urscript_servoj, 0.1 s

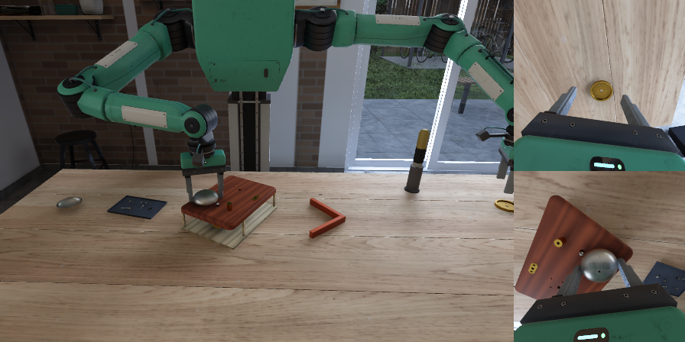R joints 64 30 -86 104 -114 87 -122, 510 -82 94, 0 0 -100, 27 -96 0, 69. L joints 57 89 -88 72 97 -59 -128, 394 785 88, -1 5 -100, -94 34 2, 86. Torso joints 692. Base. Camera 1284 92 537, -90 -4 -43, -4 100 -1
servoj([1.1111, 0.5242, -1.5039, 1.8215, -1.9972, 1.5146, -2.1214]) # right
rq_move(95) # right
servoj([0.9908, 1.5528, -1.5285, 1.2651, 1.6854, -1.0373, -2.2294]) # left
rq_move(56) # left
set_torso([0.692])
set_base([0.000, 0.000, 0.0000])

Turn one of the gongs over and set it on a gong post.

rq_move(117) # right
servoj([0.9610, 1.5106, -1.5335, 1.1252, 1.7936, -1.0282, -2.5069]) # left
set_base([0.000, 0.000, -0.0001])
